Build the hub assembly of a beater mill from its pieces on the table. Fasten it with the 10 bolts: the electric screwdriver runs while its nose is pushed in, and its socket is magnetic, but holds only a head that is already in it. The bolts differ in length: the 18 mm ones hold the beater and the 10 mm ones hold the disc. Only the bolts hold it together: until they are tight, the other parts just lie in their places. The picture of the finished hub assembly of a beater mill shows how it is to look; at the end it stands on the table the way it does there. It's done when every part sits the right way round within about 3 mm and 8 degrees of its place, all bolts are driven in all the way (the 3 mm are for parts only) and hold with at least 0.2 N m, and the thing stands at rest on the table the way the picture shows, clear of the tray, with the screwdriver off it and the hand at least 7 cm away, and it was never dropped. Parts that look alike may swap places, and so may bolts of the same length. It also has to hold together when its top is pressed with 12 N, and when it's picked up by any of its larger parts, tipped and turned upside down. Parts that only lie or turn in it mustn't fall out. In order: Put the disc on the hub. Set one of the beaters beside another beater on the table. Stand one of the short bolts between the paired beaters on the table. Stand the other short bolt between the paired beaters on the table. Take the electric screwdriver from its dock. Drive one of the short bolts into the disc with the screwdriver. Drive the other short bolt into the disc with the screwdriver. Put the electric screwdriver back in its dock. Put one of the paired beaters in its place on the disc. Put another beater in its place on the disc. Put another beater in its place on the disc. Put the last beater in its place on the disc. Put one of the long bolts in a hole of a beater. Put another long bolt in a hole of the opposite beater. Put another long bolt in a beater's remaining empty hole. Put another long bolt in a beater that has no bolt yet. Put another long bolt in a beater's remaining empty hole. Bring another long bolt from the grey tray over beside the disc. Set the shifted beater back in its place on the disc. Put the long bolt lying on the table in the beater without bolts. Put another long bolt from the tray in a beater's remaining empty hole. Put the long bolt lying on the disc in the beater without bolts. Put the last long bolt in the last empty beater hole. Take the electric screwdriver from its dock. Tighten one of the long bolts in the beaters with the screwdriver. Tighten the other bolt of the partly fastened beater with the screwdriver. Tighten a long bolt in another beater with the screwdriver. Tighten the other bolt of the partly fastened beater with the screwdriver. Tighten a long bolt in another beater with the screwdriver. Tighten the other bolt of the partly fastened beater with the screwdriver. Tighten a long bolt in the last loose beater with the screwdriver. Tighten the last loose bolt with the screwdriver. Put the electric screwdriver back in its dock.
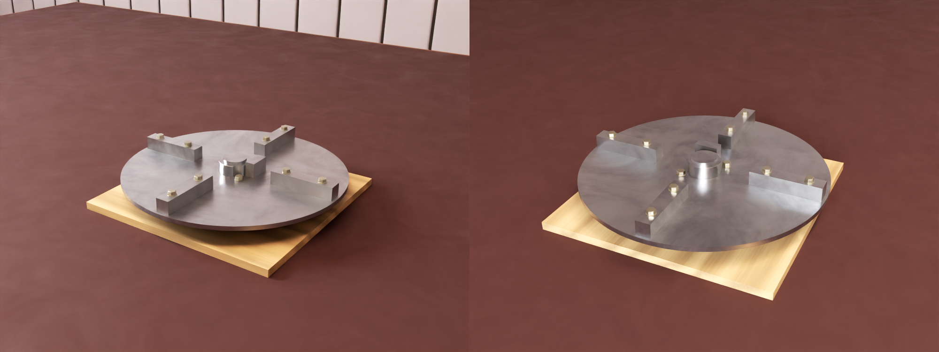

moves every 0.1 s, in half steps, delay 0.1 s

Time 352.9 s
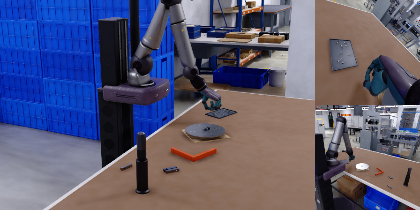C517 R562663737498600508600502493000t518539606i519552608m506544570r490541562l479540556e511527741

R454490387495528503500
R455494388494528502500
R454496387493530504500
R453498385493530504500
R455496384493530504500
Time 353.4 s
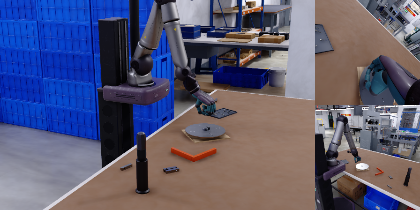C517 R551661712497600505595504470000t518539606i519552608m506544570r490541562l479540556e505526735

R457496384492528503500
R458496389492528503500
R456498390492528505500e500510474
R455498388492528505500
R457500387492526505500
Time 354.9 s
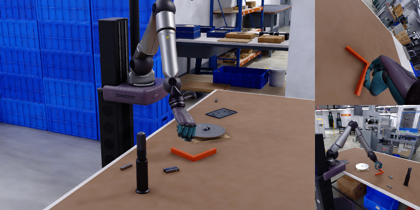C517 R521662635482598492558504419000t518539606i519552608m506544570r490541562l479540556e504537709

R462506391489524509500
R462508403491522508500
R468508415491518508500
R475506433493514507500
R480506448493510504500
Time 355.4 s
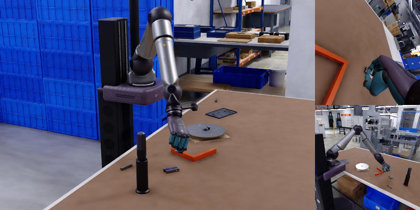C517 R513664612474596490543502410000t518539606i519552608m506544570r490541562l479540556e499546696

R485508462495506503500
R487512473
R490512481498502501500e493518483
R492510488
R496504493
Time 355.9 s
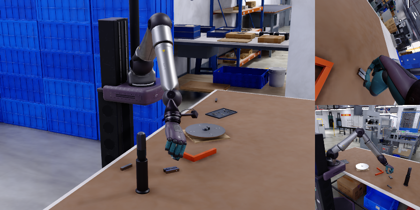C517 R509667603471595488539500408000t518539606i519552608m506544570r490541562l479540556e499551691

hold
hold
R499500503
hold
hold
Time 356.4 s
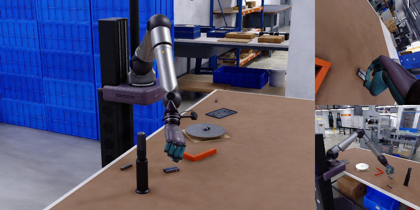C517 R509668602471595488538500408000t518539606i519552608m506544570r490541562l479540556e498552690

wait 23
R503502501
R507510500
R513518498
R515526497
R512524497
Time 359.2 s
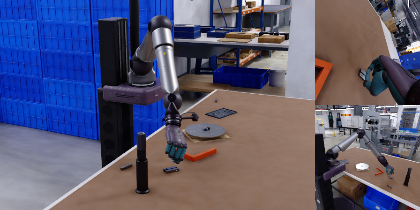C517 R510670602471595488539500408000t518539606i519552608m506544570r490541562l479540556e500554690

R507520500
R503512501
R501508502
R498504501
hold
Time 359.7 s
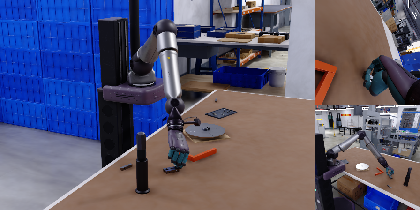C517 R512674601471595488538500408000t518539606i519552608m506544570r490541562l479540556e505557689

hold
hold
hold
hold
hold
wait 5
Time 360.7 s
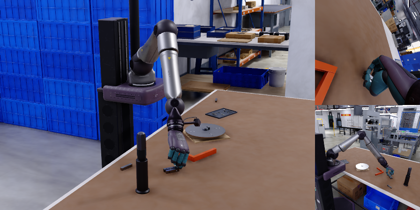C517 R512674601471595488538500408000t518539606i519552608m506544570r490541562l479540556e505558689

Rt500501500i500499500
Rt500499500i500501500
Rt500497500i500503500
Rt500495500i499505500
Rt500496500
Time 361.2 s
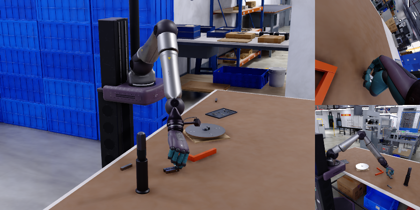C517 R512674601471595488538500408000t518538606i519552607m506544570r490541562l479540556e505558689

Rt500499500
Rt500501500
Ri499502501
Rt500501500
Ri499502502
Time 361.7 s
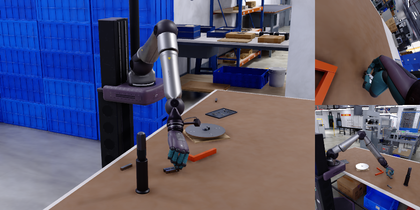C517 R512674601471595488538500408000t518536606i519555607m506544570r490541562l479540556e505558689

R498496501
R499492503
R496486505
R493478507i500502500
R488472508i500501499m500500502r500500502l500500502
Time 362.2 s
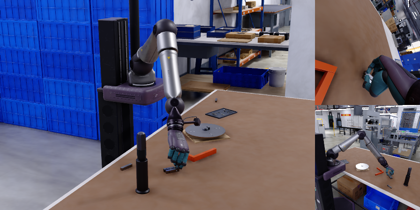C517 R512673601471595488538500408000t518536606i518557609m506544570r490541562l479540556e504557689

R486468507
R486474507m500500502r500500502
R487482506m500500502r500500502l500500501
R493490504m500500502
Rm500500502r500499501l500500501
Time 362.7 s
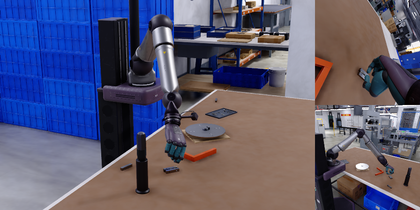C517 R509668602471595488538500408000t518536606i518558608m506543572r490541565l478540558e500552691

hold
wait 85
Rt500499500
R503502501
R509510499t500498500i500501499
R515518497t500499500
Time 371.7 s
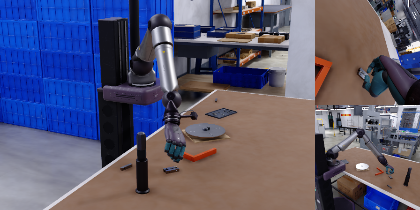C517 R509668602471595488538500408001t518535606i518558608m506543574r490540566l478540559e499552691

R517526496i500501500
R512524497
R506520498
R500512500
R498508501
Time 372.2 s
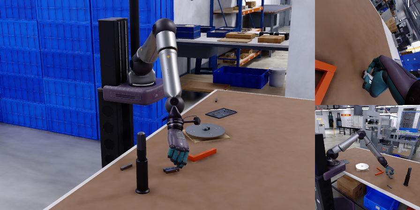C517 R512673601471595488538500408002t518534606i518560608m506543574r490540566l478540559e504556689

hold
hold
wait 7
Rt500505500i500495500
R500498500
Ri501495500
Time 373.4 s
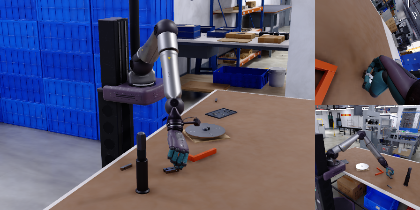C517 R512674601471595488538500408001t518535606i518559608m506543574r490540566l478540559e505557689

Ri501495499
hold
Rt500503500
Rt500504500i500498500
Rt500500499
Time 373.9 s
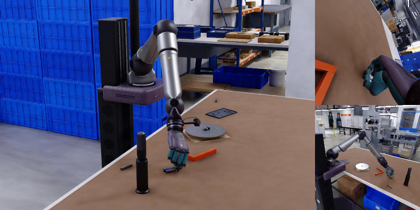C517 R512674601471595488538500408000t518539607i519552608m506543574r490540566l478540559e505557689

R500498500t500500499i500498499m500500499r500500498l501500499
Rt500501498i500497498m500500498l501500498
Rm500500497r500500498
Rr500501498l500500498
Rm500500498
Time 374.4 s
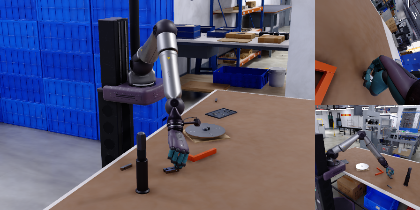C517 R512674601471595488538500408000t517540606i519551608m506543571r490540563l479540557e504557689

hold
Rr500500499
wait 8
Rt500499500i500502500m500500502r500500502l500500501
Rt500497500i499505500l500500502
Rt500496500i499506500m500499503r500500502l500499503
Rm500500502r500500502l500500502
Rm500500502r500500502
hold
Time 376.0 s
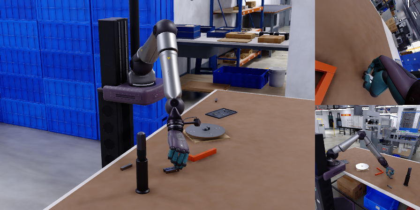C517 R512674601471595488538500408000t517536606i518557608m506543573r490541565l478539559e504557689

Rm500501501
hold
R498494501
R497486502
R493478504
R491472508
R488470510
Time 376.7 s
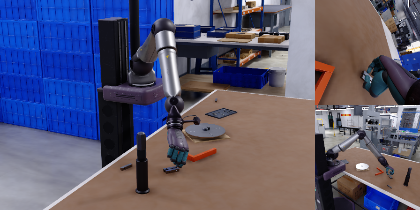C517 R511672601471595488538500408000t517535606i518558608m507544574r490541566l478539559e503556689

R487470509
R488478508
R492486505
hold
hold
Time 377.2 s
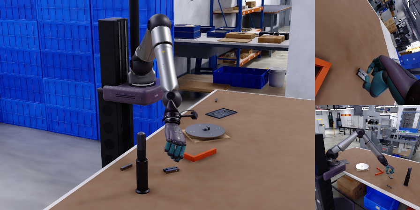C517 R509667602471595488538500408000t517535606i518558608m507544574r490541566l478539559e499552691

hold
hold
R498496501
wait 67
R501494502
R501492502
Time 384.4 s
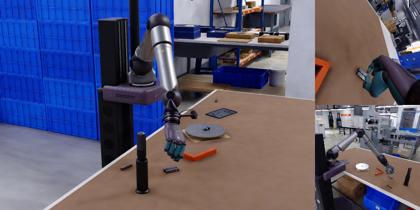C517 R509667602471595488538500408000t517535606i518558608m507544574r490541566l478539559e498551691

R498490501
hold
R498496501
hold
hold
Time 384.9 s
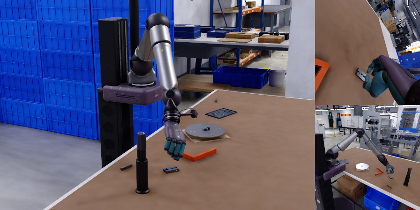C517 R509665602471595488538500408000t517535606i518558608m507544574r490541566l478539559e497551691

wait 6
Rt500499503i499503504m500500502
Rt501489512i498514514m499500515
Rt501473518i501531518m498516537
Rt498460514i502539511m497542546
Rt499468506i505528503m499555533
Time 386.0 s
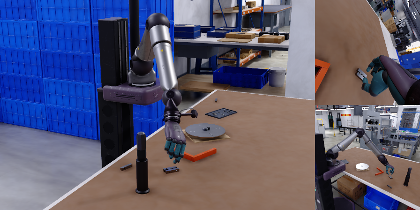C517 R509665602471595488538500408020t518524618i517574623m505545592r490541566l478539559e497551691

Rt498480499i505513499m502541513
Rt499491497i504507498m503526501
Rt499495499
Ri501504499
hold
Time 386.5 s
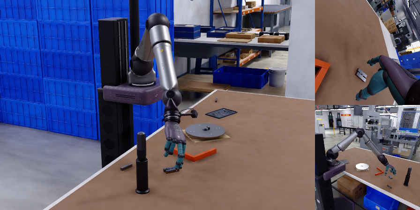C517 R509665602471595488538500408096t516489623i523602625m506605625r490541566l478539559e497551691

hold
hold
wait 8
R498494501
R497484499500502500500e481494500
R496468498498504501500t500503501i500497501m500497500
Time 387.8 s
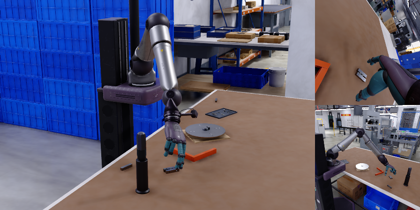C517 R509665602471595488538500408096t516488623i523606624m507606625r490541566l478539559e496551691

R493442493497508499500
R490420488494514499500t499507501i500493501m500494500
R483402478492524498500t499504501i500498500m500499500e473466525
R479398471490530499500t500513502i500495501m500494501r500500499l501500499
R477400465489536498500t501528502i500488502m500487501r500500497l500500498
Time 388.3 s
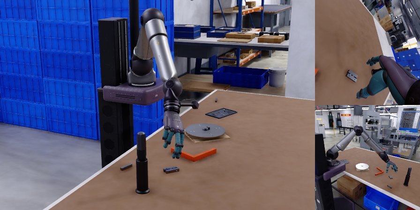C517 R507652599470595488530497405091t515494624i523599626m507602625r490541566l478539559e491545695

R474404460489538498500t501530500i499486502m499485500l501500497
R471408457489538495500t502537495i499481501m499481499r500500497
R469414453491536494500t502529491i499481497m499481496r500500497l501501498
R465416451492536491500t499480499i501503498m500502500r500500502l500500502
R462418449492536488500t498473502i501505498m501504501r500500504e483510485
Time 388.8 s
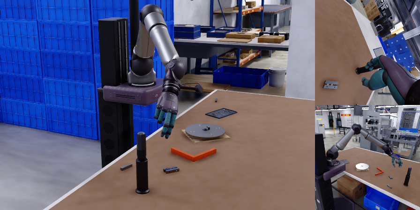C517 R501632590470595489502489401025t517538622i522577627m506578624r490541562l479540556e490542697

R457416445493534483500
R452418441494532480500t499494500i501499500m500499500l500500502
R453428440495528477500
R455440443496522476500i500499500m500499500
R459458448496516476500
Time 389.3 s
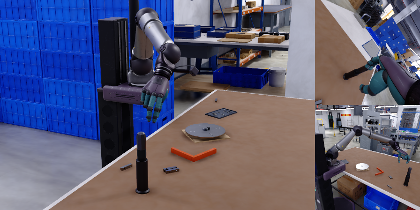C517 R492614577480598491475486404054t515512624i524582626m506582625r490540566l479539559e485546692

R460476454497512478500
R470496465498508482500
R478512474497504488500
R486518485
R493520493498500497500
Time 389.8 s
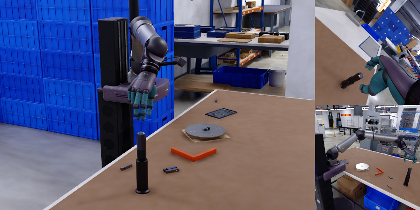C517 R485610567494599491465489407053t515512624i523581625m506581625r490541566l479539560e479554685

R496518498
R499512498
hold
hold
hold
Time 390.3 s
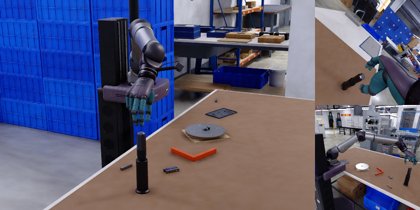C517 R485614565496599490465489407053t515512624i523581625m506581625r490541566l479539560e479556684

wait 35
R499500503500498500500
R497508499500496500500
R495522496500490500500
R492540491500486500500
R491554489499484498500t500501500i500499500m500499500
R495564492499488498500
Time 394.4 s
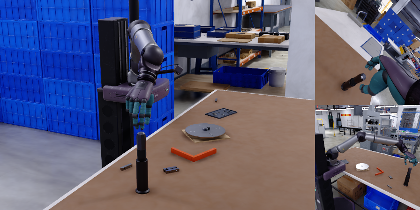C517 R484617564496599490469489405053t515512624i523581625m506581625r490541566l479539560e477558683

R498568497500492500500t500502500
R500568500500496500500t500501500m500499500
R498560501e495520489
R498546504
R496532505i500499500
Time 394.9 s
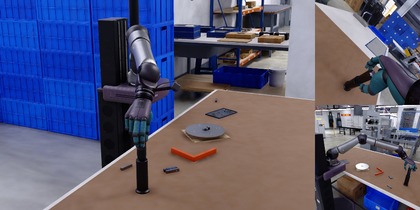C517 R484632563497599490475490404051t515514624i523580625m506580625r490541566l479539560e476562680

R498520504
R499514503
R499508503
R499504503
hold
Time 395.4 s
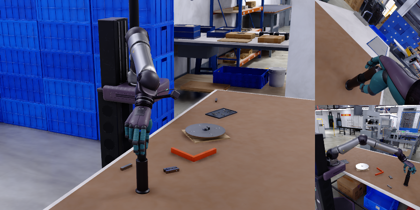C517 R484638563497599490475489404050t515514624i523579625m506580625r490541566l479539560e475564679

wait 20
Rt500501500m500499500
R499500503
R499502503
R499504503
R498504501
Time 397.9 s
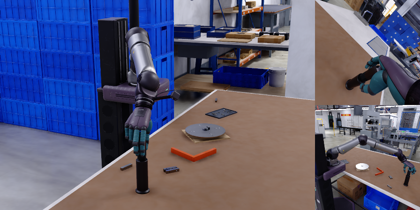C517 R484639563497599490475489404049t515515624i523579625m506579625r490541566l479539560e476564679

R498504501
R497504502i500499500m500499500
R497504502t500504500i500498500m500498500
R499504503t500508500i500496500m500496500r500500498l500500498
R499504503t500500501i500499500m500500501r499500500l500499500
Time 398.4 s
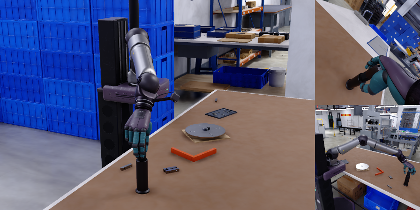C517 R483640563497599490475490404046t515517624i523578625m506578625r490541566l479539560e476565679

R501504502t500498500m500501500r500500501
R499506503l500500501
R499506503
R499506503
R499506503
